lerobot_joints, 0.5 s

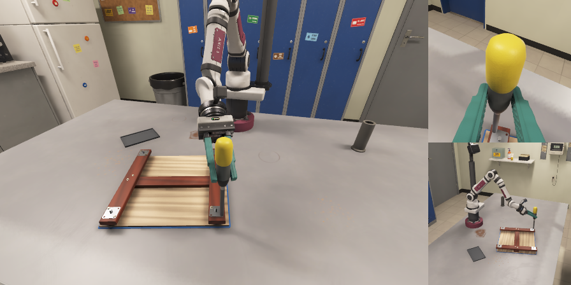R joints 1 37 112 127 41 11, 565 82 164, 79 37 -50, 44 -90 2, 29. Camera 867 158 434, -81 -26 -52, -29 96 -2
{"j1.pos": 1.3, "j2.pos": 37.4, "j3.pos": 112.1, "j4.pos": 127.1, "j5.pos": 40.8, "j6.pos": 11.0, "grip.pos": 36}

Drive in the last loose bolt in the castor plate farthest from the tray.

{"j1.pos": 0.7, "j2.pos": 37.4, "j3.pos": 112.1, "j4.pos": 128.2, "j5.pos": 40.5, "j6.pos": 10.5, "grip.pos": 0}
